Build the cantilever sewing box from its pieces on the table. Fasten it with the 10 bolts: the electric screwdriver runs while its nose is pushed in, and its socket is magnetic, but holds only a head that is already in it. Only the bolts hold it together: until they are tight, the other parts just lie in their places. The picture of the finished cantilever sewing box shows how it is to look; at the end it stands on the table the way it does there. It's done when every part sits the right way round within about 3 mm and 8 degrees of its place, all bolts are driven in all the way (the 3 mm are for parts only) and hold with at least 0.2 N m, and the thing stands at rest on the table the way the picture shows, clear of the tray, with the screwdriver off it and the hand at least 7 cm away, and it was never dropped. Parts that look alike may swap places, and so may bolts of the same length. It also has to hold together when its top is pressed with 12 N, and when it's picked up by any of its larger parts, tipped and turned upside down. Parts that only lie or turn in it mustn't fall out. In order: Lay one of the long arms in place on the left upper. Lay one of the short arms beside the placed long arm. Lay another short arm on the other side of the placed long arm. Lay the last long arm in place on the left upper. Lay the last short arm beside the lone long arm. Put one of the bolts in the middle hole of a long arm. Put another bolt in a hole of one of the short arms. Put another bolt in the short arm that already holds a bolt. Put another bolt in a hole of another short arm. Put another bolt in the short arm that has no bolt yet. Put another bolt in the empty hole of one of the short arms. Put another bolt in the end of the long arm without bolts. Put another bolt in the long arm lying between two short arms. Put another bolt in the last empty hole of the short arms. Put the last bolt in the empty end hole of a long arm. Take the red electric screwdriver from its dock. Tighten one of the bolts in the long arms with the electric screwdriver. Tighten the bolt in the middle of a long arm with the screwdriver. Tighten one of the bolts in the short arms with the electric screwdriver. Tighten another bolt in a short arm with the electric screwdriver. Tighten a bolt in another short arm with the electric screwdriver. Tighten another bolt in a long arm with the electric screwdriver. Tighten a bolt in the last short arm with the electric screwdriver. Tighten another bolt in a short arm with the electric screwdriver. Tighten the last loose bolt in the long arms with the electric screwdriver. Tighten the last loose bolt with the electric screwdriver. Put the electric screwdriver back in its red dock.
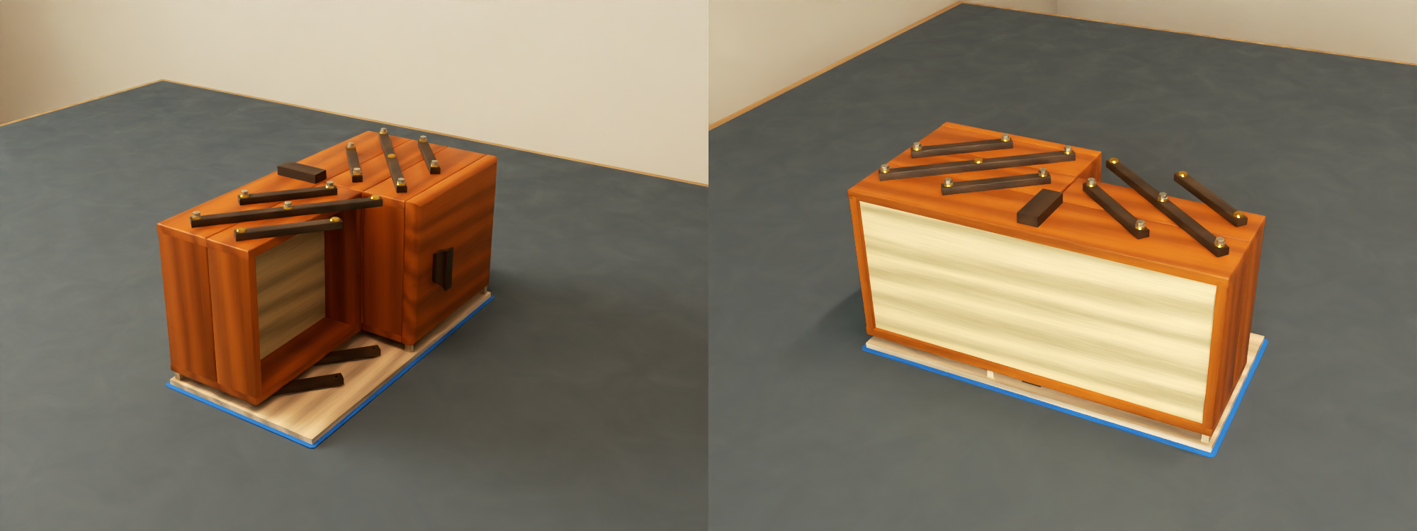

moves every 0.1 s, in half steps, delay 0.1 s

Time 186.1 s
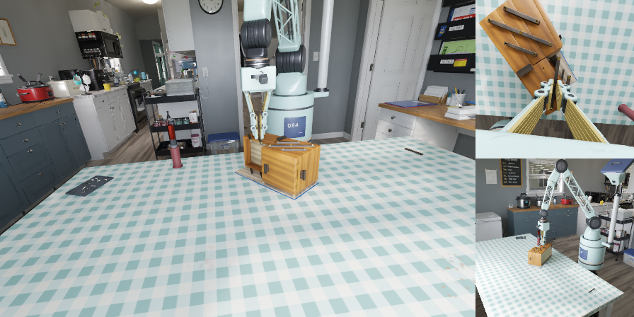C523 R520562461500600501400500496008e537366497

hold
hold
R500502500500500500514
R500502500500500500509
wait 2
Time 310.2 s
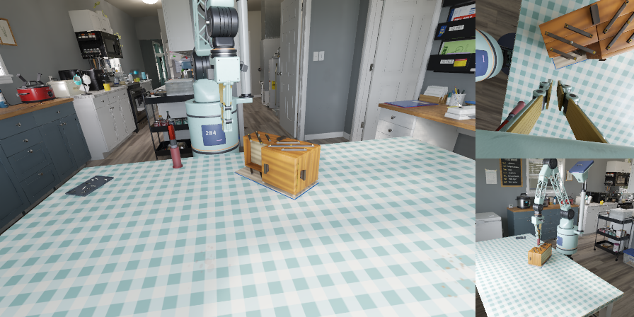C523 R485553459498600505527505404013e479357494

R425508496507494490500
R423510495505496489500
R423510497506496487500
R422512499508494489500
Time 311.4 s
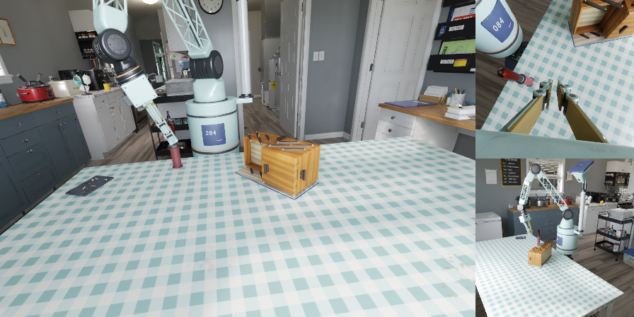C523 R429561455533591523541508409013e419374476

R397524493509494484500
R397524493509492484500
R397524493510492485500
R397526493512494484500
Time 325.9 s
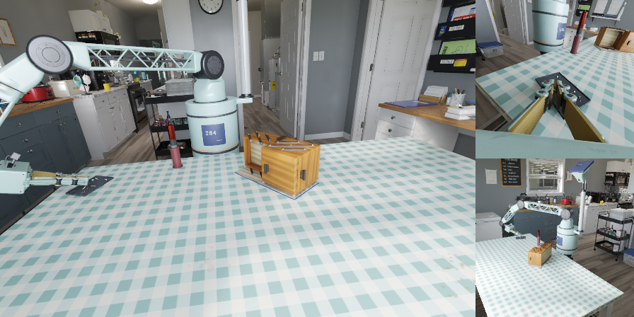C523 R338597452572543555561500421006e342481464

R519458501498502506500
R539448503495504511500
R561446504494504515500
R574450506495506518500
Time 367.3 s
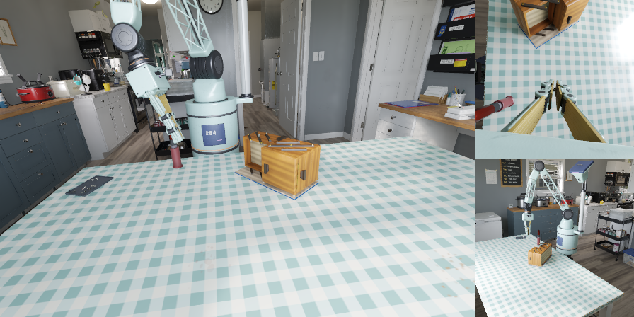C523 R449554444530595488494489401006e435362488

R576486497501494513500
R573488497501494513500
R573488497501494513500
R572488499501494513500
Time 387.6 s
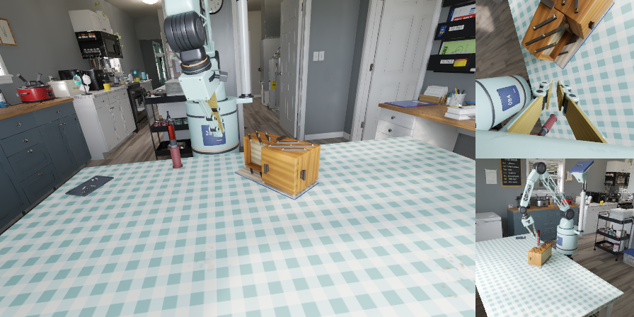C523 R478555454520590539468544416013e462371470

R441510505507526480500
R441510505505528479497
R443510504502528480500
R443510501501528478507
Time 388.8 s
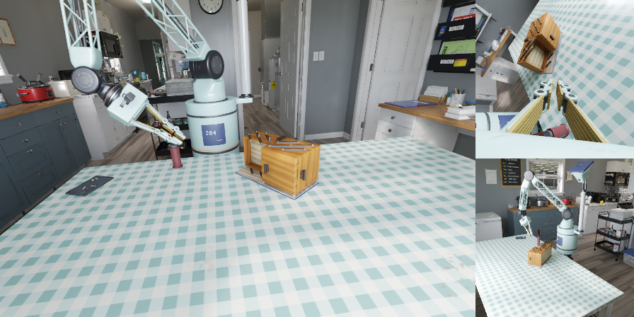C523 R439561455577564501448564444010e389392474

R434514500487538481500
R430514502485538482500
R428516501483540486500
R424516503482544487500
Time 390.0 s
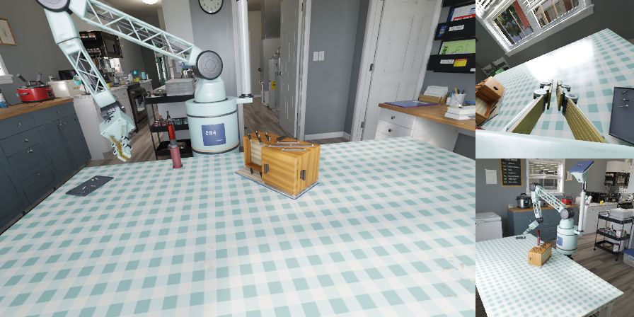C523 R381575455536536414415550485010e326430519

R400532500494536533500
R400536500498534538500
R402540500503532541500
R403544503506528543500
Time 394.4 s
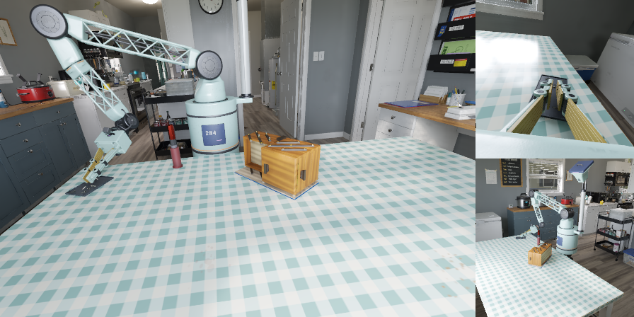C523 R344596456483543411402501519010e318450516

R497502490
R496502485
R497504483
R498506486
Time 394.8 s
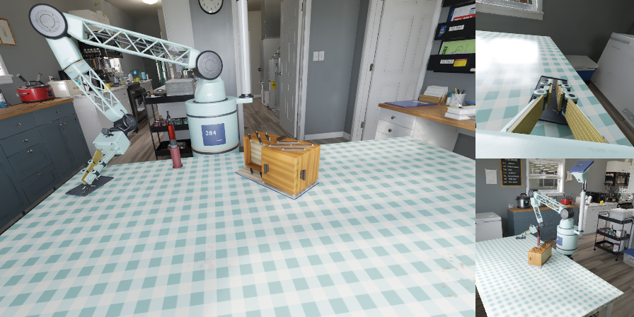C523 R344597453484543411402501519010e320450513

R497506490
R497506490
R499504492
R499502494
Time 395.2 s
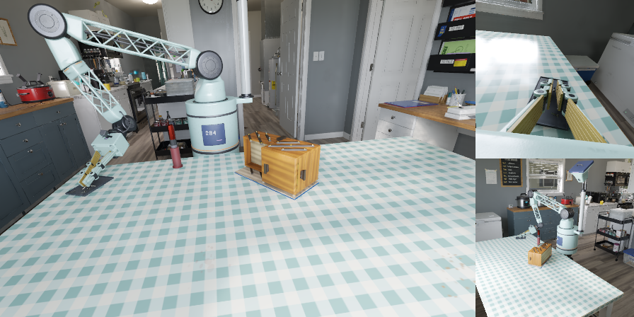C523 R343598450483543411402501519010e320451510

R501504498
R500506500
R500506500
hold
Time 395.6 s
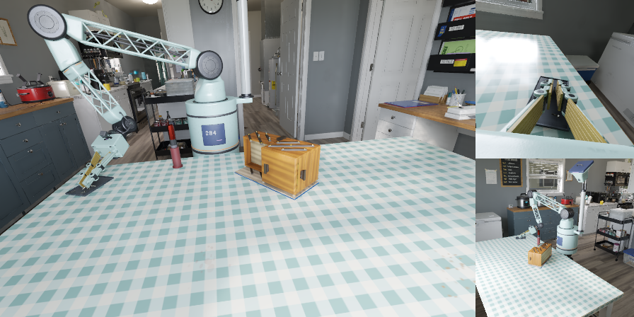C523 R343599450483543411402501519010e320452510

hold
R500502500502500501495
R500502500502500501495
R500502500500500500495
R500502500500500500493
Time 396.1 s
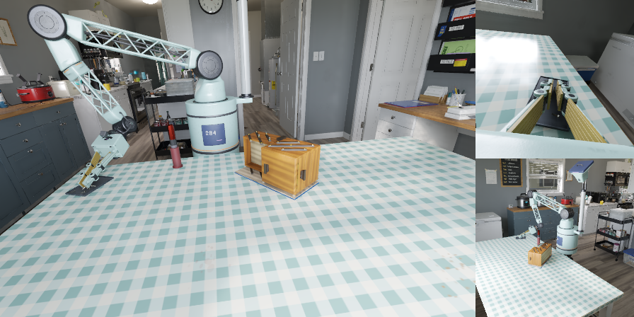C523 R343599450483543411402500519006e320452510

hold
hold
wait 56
R500500500
R500496500
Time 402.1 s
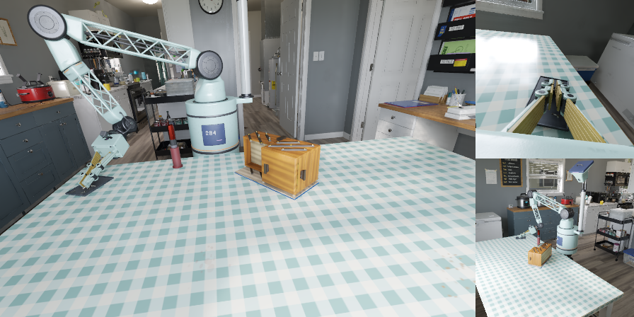C523 R343599450483543411402500519006e320452510

R501484498500500497500
R503470500
R520458499497496490500
R543452498494492481500
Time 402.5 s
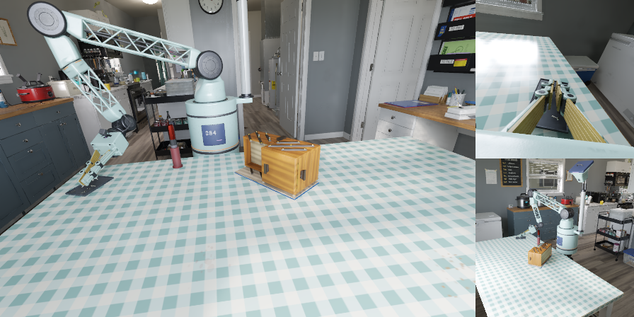C523 R344594450484543411402502519006e322445511

R565450494492490470500
R583452493492486460500
R593458492491482457500
R599464494492478455500
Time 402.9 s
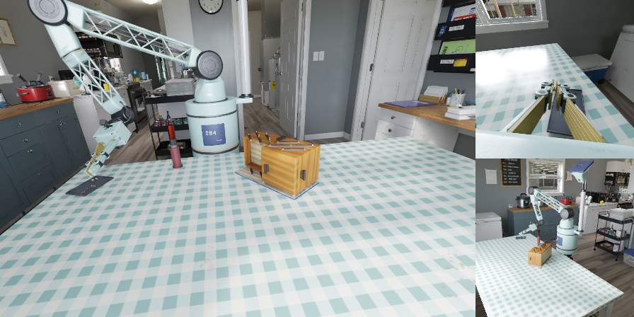C523 R362582449502540409405530511006e325436512

R599466494495476455500
R599466494498474457500
R599470494502472460500
R601472495504470463500
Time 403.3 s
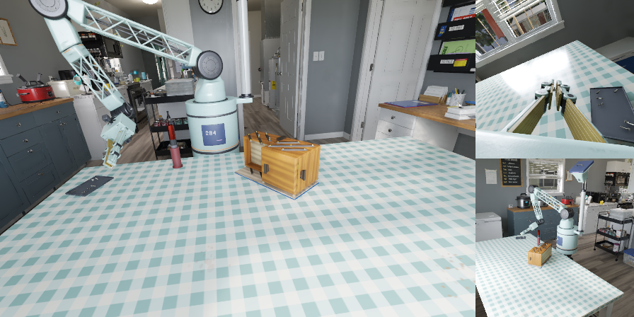C523 R381576448525536410416555499006e328432509

R601474495507466466500
R602474494510464468500
R602474494512462472500
R601474495513460478500
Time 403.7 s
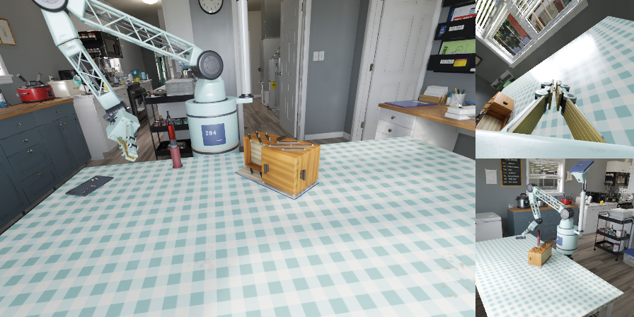C523 R406569446556532423436576485006e337427499

R601476495515458482500
R601478495519456487500
R604480495520454492500
R604478495520454497500
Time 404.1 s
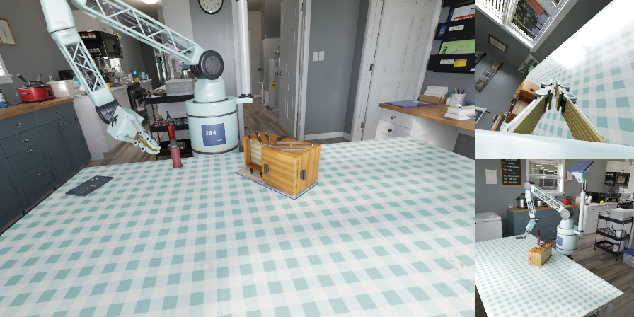C523 R426564445577533445449583479006e354418482

R598480496519454501500
R592482498518456505500
R586482497516458509500
R581484496514460512500
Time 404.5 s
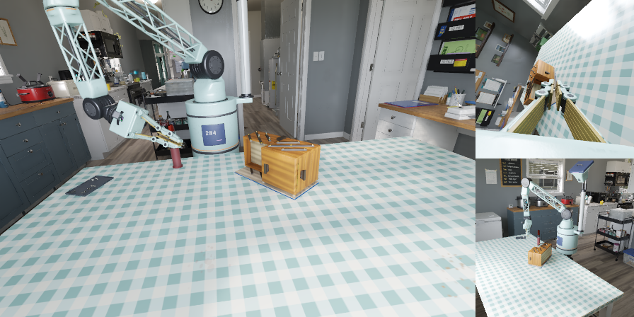C523 R447560445589541479455586475006e380406467

R578486494514462515500
R577486495513464516500
R576486497509466519500
R574486496506466519500
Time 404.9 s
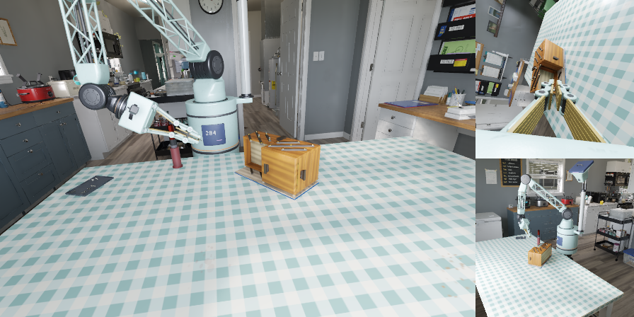C523 R464557444585552510453583471006e408396458

R572488495506468519500
R571490493507470522500
R569488495504470522500
R571488496501472523500
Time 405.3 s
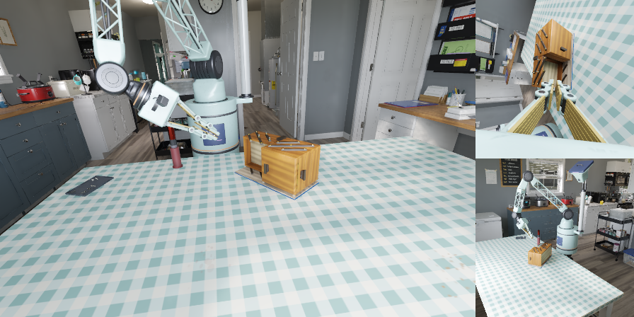C523 R480554443570563532448577462006e435389455

R572490495501474523500
R572490495498474523500
R572490495496474524500
R574490496494476525500
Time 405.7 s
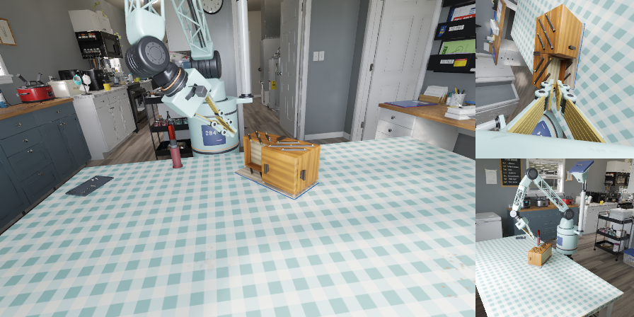C523 R498552442546576546444565449006e461382458

R575492494492478526500
R576492493492478526500
R579492492490478525500
R581494493488480524500
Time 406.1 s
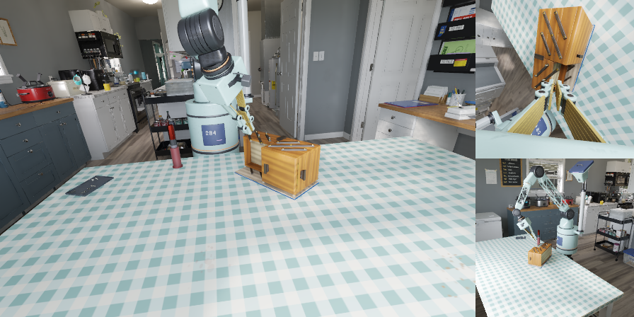C523 R513550441524584548442552437006e485378464

R582494494485482521500
R582494494482482522500
R586496492481482521500
R591500493478484521500
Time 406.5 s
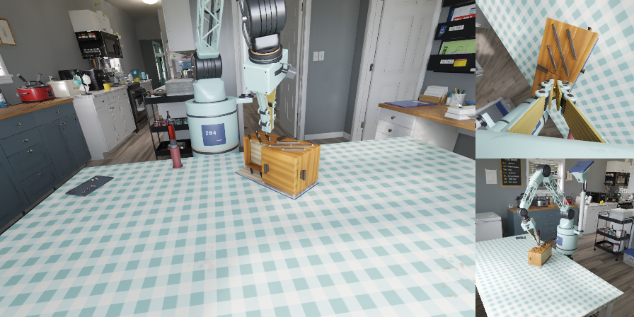C523 R531549440501591541445534424006e506377473

R593506492476486520500
R593510492476486517500
R583520493481488513500
R562528495487492508500
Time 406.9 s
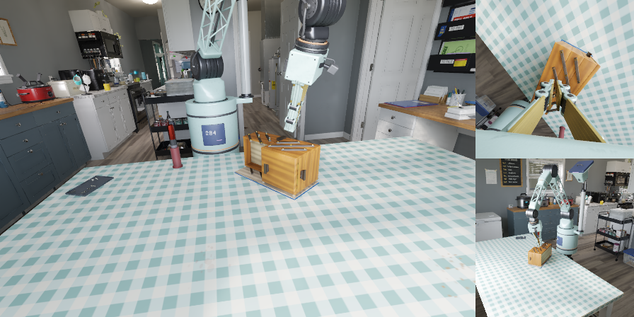C523 R551550438483595525450513414006e526379481

R532534496493496503500
R510530500
R497522500
R497514500498500499500
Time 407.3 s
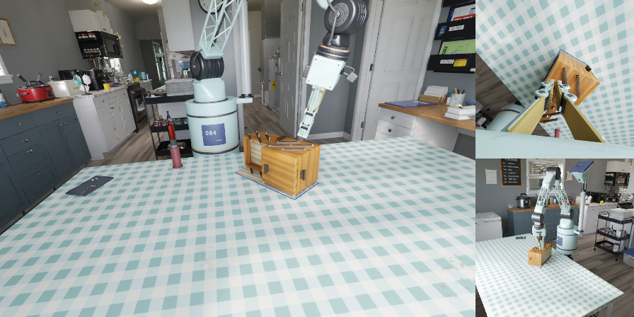C523 R558557438479596520452508412006e532383480

hold
hold
hold
hold
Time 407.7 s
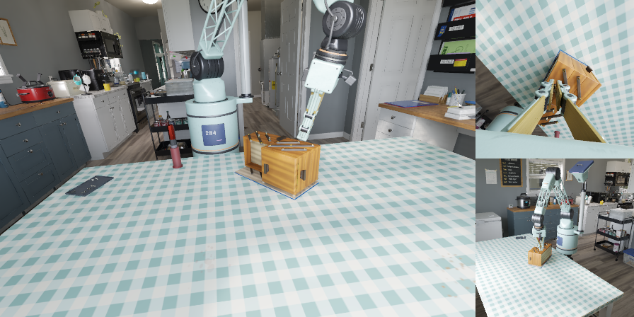C523 R557558438479596519452507412006e532383480

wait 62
R500500500503500500500
R500500500506500499500
hold
hold
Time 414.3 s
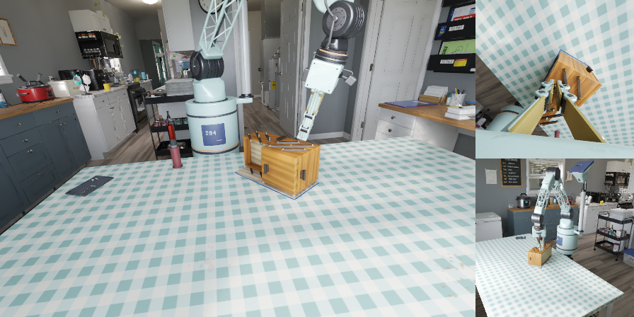C523 R557558438479595522452509413006e532384479

hold
hold
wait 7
R500508500
R500516500
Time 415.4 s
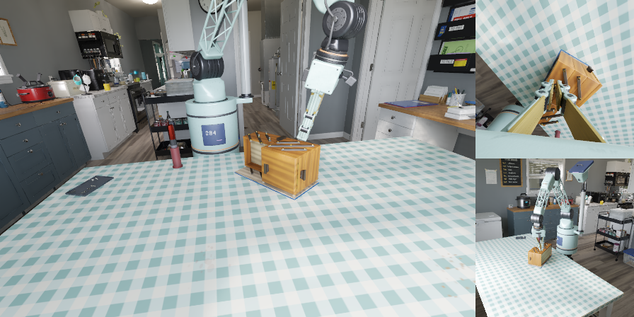C523 R557558438479595522452510413006e532385478

R500514500
hold
hold
hold
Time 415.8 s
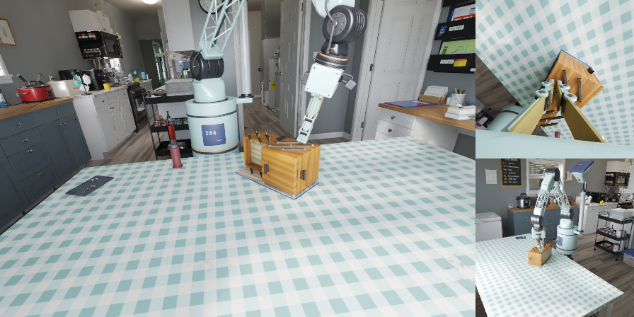C523 R557560438479595522452510413006e532385477

hold
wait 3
R500502500
R500504500
R500504500
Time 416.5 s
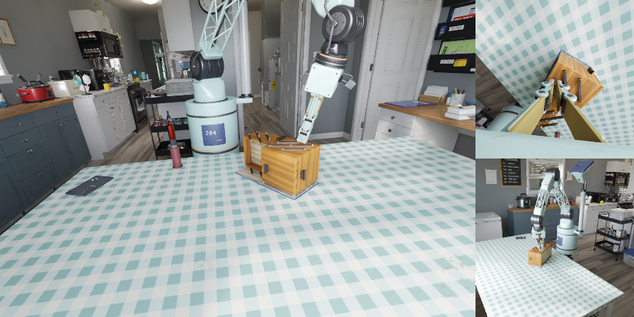C523 R557561438479595522452510413006e533386477

R500504500
hold
R500502500500500500515
R500500500500500500507
hold
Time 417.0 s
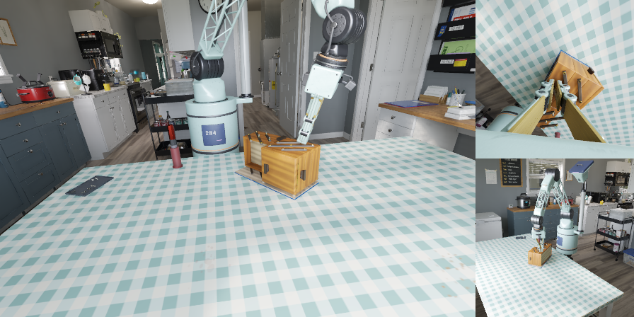C523 R557561438479595522452510413006e533386477

hold
hold
hold
hold
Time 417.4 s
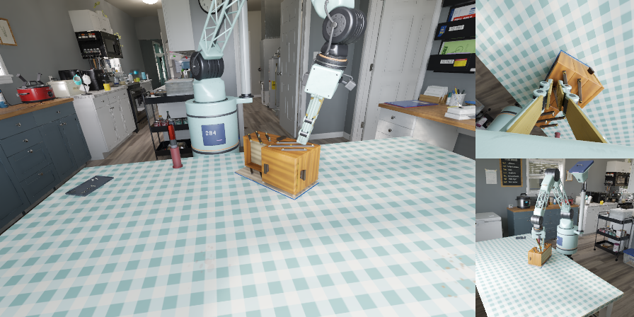C523 R557561438479595522452510413013e533386477

hold
hold
hold
hold
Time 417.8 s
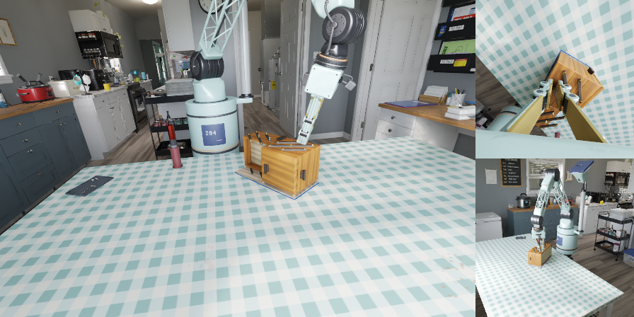C523 R557561438479595522452510413013e533386477

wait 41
R500498500
R500494500
R499484502
R494474501
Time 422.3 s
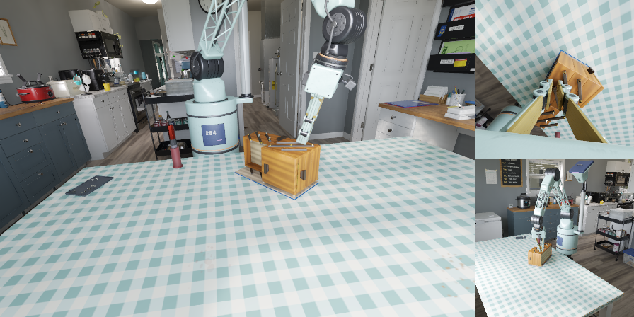C523 R557560438479595522452510413013e532385478

R482468502500498497500
R457468502497498493500
R430474502496498488500
R409482504496496485500
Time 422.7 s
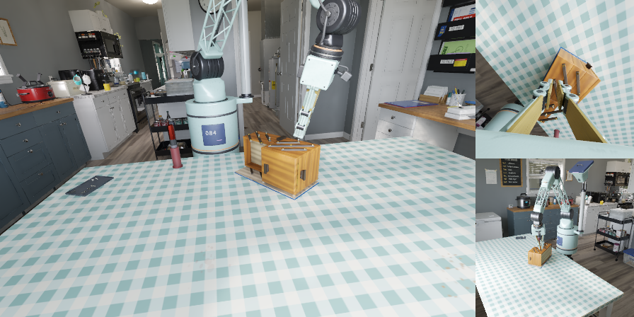C523 R548553439484597520454510412013e522377482

R399492505497494483500
R398496506497494483500
R395500507496494485500
R395502507496494485500
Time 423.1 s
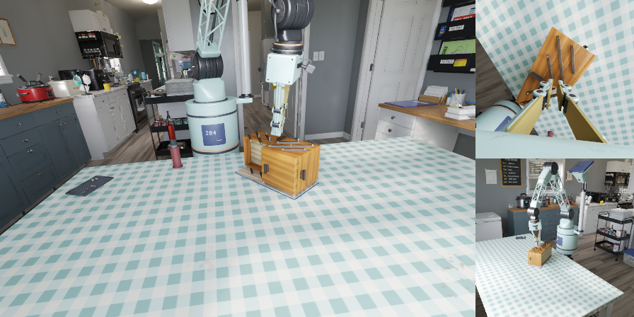C523 R529552439495599516459513410013e503368483

R396506505496494485500
R397508503495494487500
R401508506495494487500
R401510509495496487500
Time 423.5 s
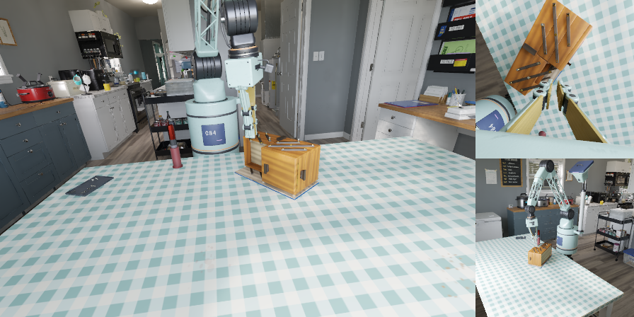C523 R506554440508599512465515407013e483364482

R401512506496496488500
R403512505496494488500
R407512508496494488497
R408514509496494488500
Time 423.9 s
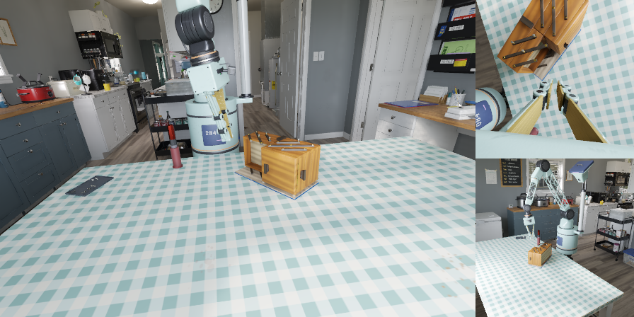C523 R484556441520597509470515406013e463365479

R409514507496494488500
R408514506496494488500
R408514506496494488500
R408516506496494488500
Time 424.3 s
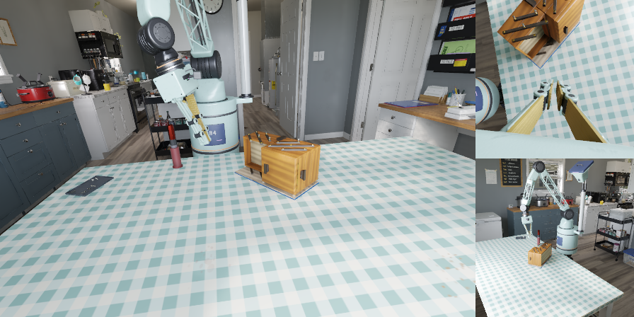C523 R461559443533594507477515404010e442368477

R408516506496496488500
R406516505496496488500
R403520503496494488500
R401522506498494486500
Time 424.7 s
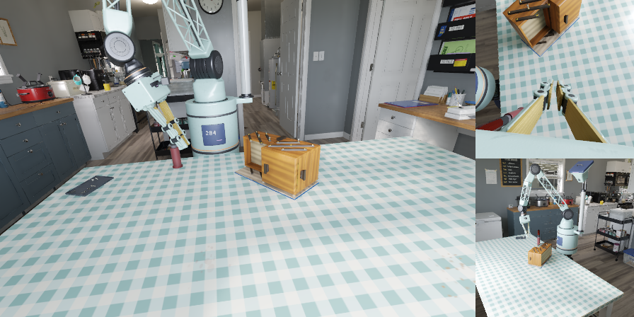C523 R443562444543590505482514403010e419375475

R399522505496494485500
R396522505496494485500
R396522505496494485500
R398522506496494485500
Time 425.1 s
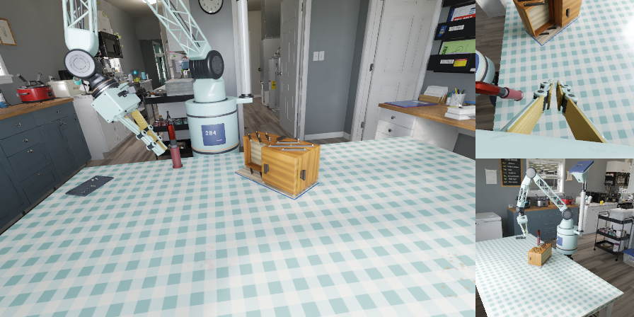C523 R420567444554584504488513402010e395386476

R399522505496496485500
R399524505496496485500
R399526505496494485500
R402526504496494485500
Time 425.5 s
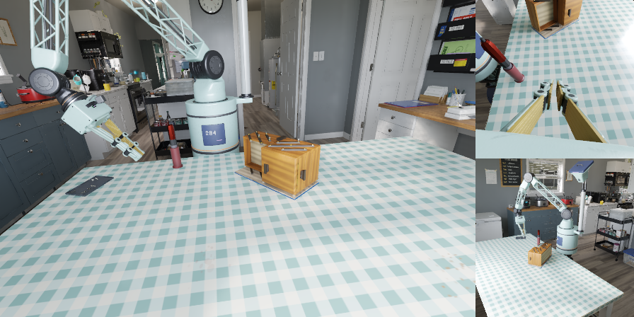C523 R398571446565576504494510401010e373401478

R402526504494494484500
R402528504494494484500
R400530503496496485500
R401530501496496485500
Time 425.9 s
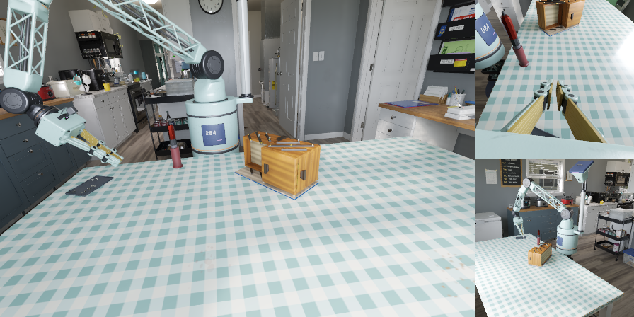C523 R373578447575566504500507400010e354419481

R403532503494496484500
R404538504494496484500
R406542505495494482500
R416546505496496485500
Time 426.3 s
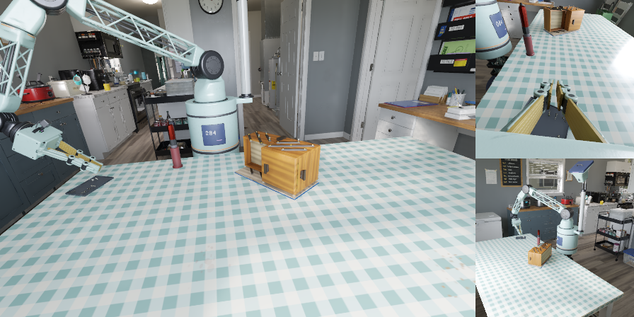C523 R353584448582557505504503400010e338443484

R437552502496498488500
R463548501497498493500
R484538498
R498520499
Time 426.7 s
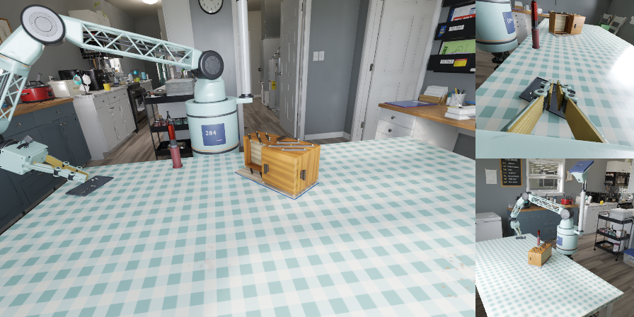C523 R341594449586550507507501400010e331461485

R502508497499502502500
hold
hold
hold
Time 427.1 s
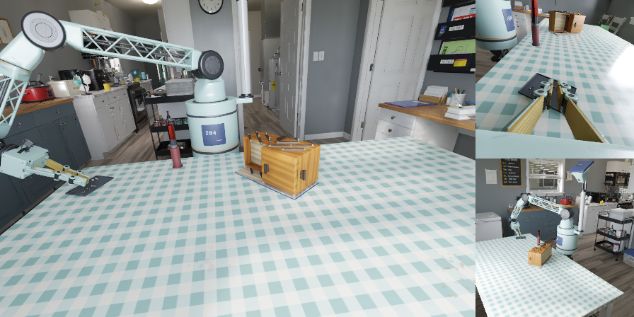C523 R341596449586550506507500400010e330462485

hold
hold
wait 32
R502500501
R504502501
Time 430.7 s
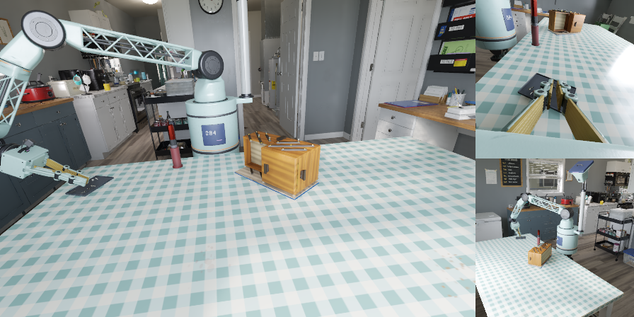C523 R341596449586550506506500400010e331461485

R510504500
R514504500
R514504500
R512506501
